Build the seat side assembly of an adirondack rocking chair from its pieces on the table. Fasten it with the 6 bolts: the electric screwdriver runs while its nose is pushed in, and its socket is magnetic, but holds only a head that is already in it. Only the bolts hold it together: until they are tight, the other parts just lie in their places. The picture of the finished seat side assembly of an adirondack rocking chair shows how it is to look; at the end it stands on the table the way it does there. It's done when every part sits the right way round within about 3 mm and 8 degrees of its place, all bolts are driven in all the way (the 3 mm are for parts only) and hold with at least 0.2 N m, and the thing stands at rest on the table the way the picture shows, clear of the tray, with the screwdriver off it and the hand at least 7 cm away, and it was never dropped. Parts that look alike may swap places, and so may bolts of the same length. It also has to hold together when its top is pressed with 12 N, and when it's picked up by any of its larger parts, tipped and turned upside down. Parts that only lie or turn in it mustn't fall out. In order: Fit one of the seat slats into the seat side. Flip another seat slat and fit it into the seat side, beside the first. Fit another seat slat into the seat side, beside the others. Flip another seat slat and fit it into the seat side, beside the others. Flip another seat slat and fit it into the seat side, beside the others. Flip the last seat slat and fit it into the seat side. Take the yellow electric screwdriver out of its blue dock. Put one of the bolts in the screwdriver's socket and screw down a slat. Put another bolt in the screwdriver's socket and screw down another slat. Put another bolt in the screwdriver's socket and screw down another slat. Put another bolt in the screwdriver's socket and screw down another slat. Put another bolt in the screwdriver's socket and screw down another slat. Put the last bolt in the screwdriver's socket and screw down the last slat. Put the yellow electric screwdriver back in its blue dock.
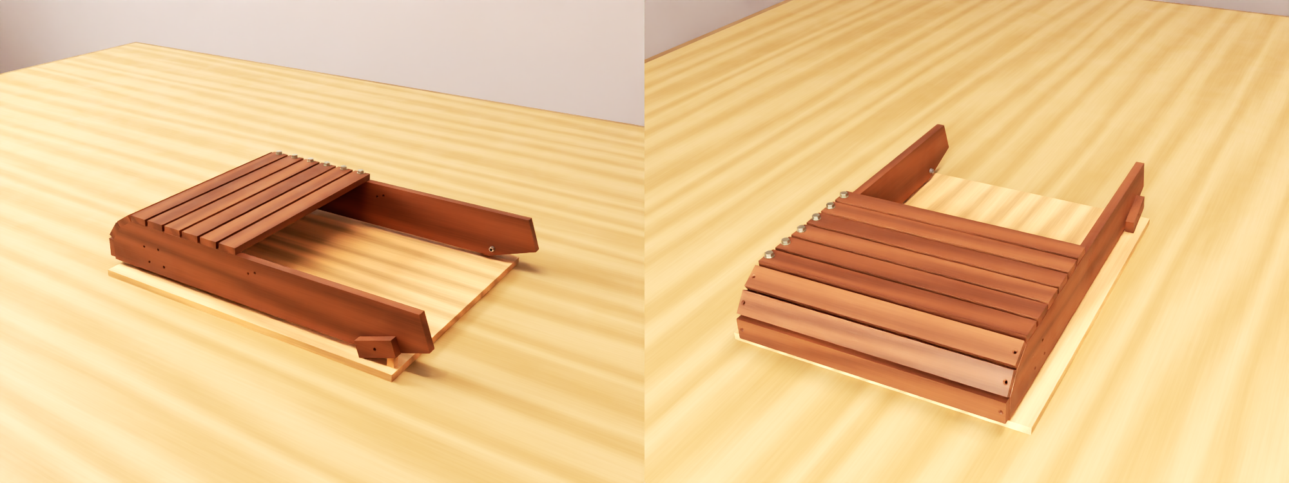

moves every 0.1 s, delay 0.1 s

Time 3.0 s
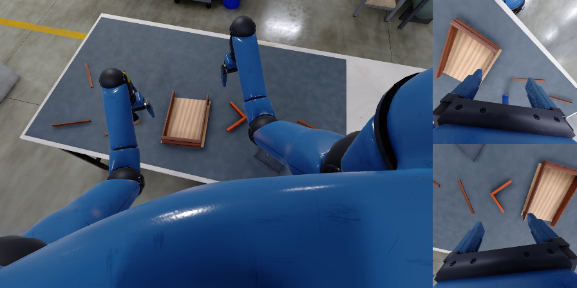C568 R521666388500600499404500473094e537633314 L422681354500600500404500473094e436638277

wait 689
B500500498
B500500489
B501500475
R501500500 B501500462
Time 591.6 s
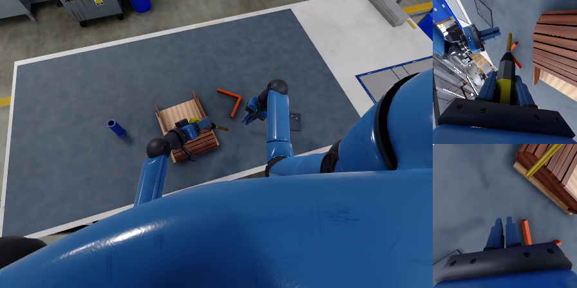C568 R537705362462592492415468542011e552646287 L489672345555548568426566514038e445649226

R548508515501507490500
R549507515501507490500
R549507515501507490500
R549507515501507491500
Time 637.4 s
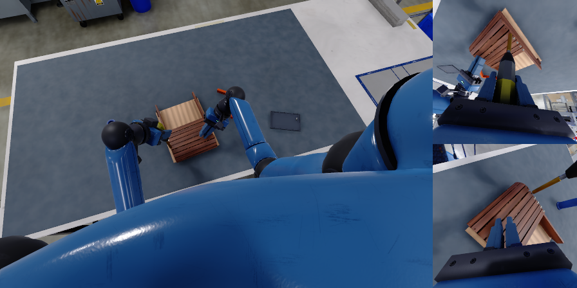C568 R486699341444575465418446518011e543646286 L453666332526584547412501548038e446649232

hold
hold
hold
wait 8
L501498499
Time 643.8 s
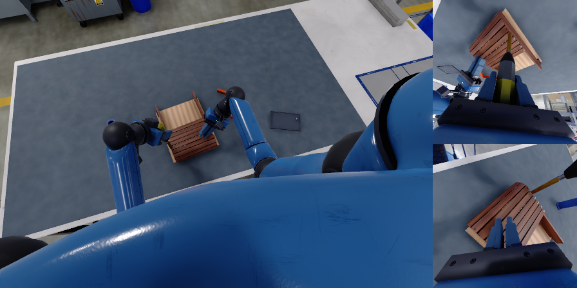C568 R486699341444575465418446518011e543646286 L453667332526585547412500548038e446649232

hold
hold
hold
hold
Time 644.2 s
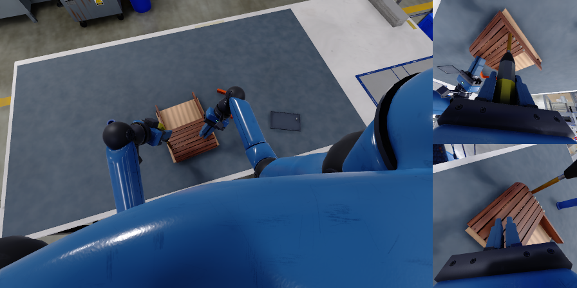C568 R486699341444575465418446518011e543646286 L453667332526585547412500548038e446649232

hold
hold
hold
R500501499 L500500499
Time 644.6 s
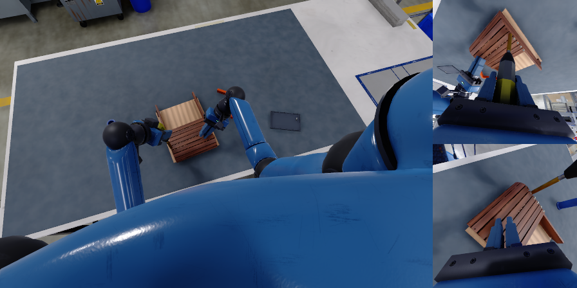C568 R486699341444575465418446518011e543646286 L453667332526585547412500548038e446649232

R500503499
R500503500 L500501500
R500503500
R500503500
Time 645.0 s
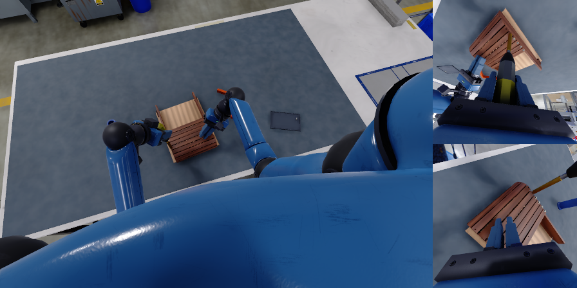C568 R485701341444575465418446518011e543646286 L453667332526584547412500548038e446649232

R500502500
R500502500
R501502500
R501503500 L500502500
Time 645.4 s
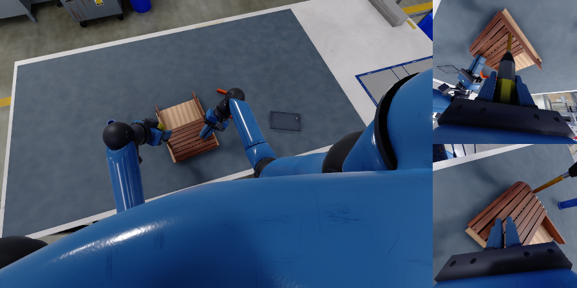C568 R485701341444575465418446518010e543646286 L453667332526584547412500548038e446649232

R501502499500500500500
L500501500
hold
R501503499
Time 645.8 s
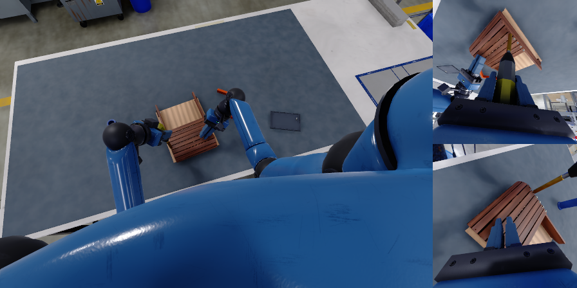C568 R486701341443574465418446517010e543647286 L453667332526584547412500548038e446649232

hold
R501502499
hold
hold
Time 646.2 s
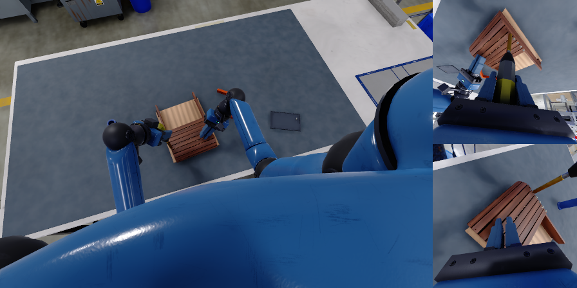C569 R484704337443574465418445518010e541649282 L452670328526584547412500548038e445652227

hold
hold
hold
hold
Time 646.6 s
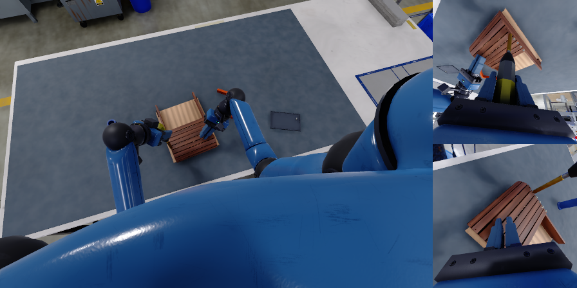C568 R486701341443574465418445517010e543647286 L453667332526584547412500548038e446649231

hold
hold
hold
hold
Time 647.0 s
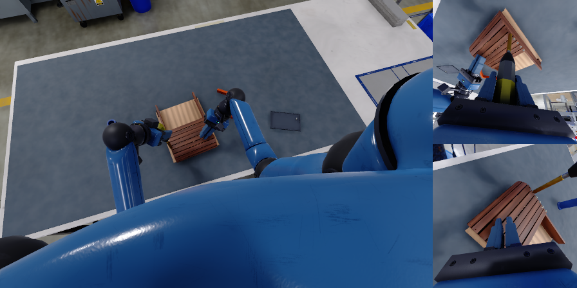C568 R486701341443574465418445517010e543647286 L453667332526584547412500548038e446649231

hold
hold
hold
hold
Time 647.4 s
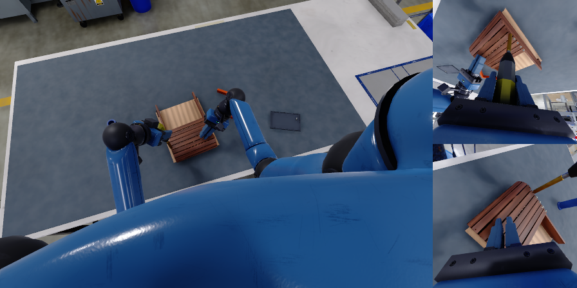C568 R486701341443574465418445517010e543647286 L453667332526584547412500548038e446649231

hold
hold
hold
hold
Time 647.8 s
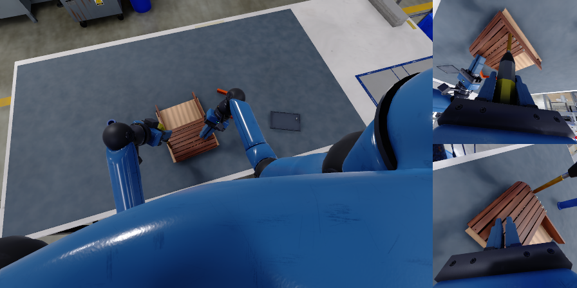C568 R486701341443574465418445517010e543647286 L453667332526584547412500548038e446649231

hold
hold
hold
hold
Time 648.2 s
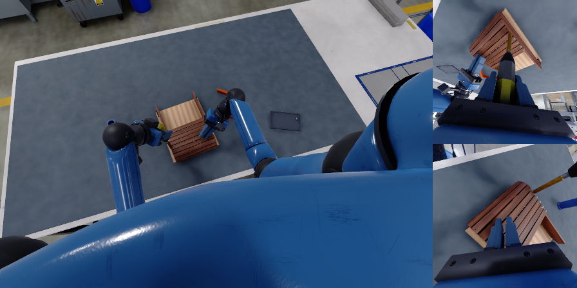C568 R486701341443574465418445517010e543647286 L453667332526584547412500548038e446649231

hold
hold
L500502500
hold
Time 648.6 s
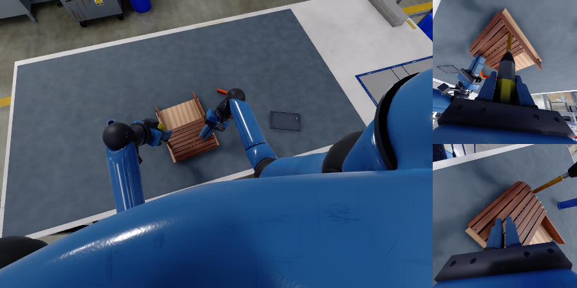C568 R486701341443574465418445517010e543647286 L453667332526584547412500548038e446649231

hold
R501503499
hold
hold
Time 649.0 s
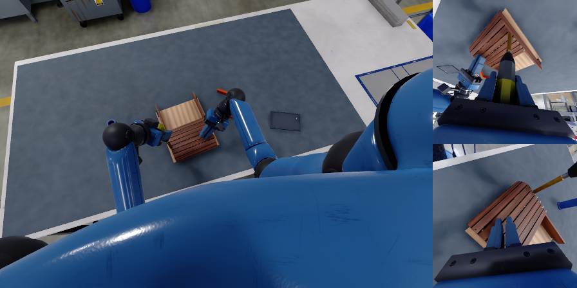C568 R486701341443574465418445517010e543647286 L453667332526584547412500548038e446649231

R501502499
hold
L501502501
R501503499
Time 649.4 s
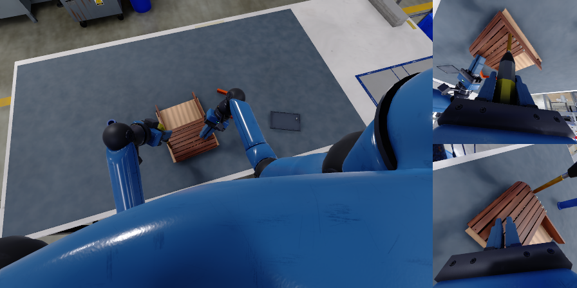C568 R486701341443574465418445517010e543647286 L453667332526584547412500548038e446649231

hold
L500502500
R501502499
hold
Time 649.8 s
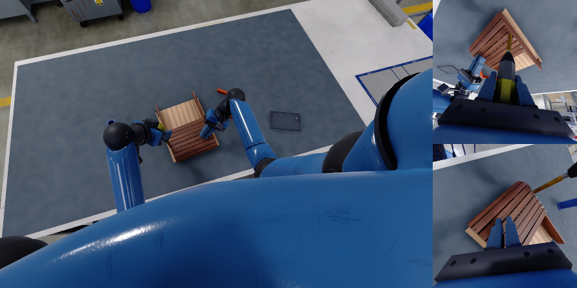C569 R484704337443574465418445518010e541649282 L452670328526584547412500548038e445652228

hold
R501503499
hold
hold
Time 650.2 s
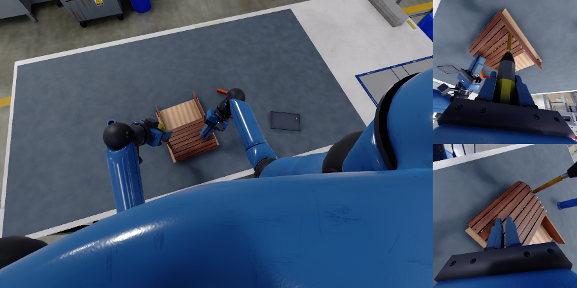C568 R486701341443574465418445517010e543647286 L453667332526584547412500548038e446649232

R501502499 L500503501
hold
hold
R501503499
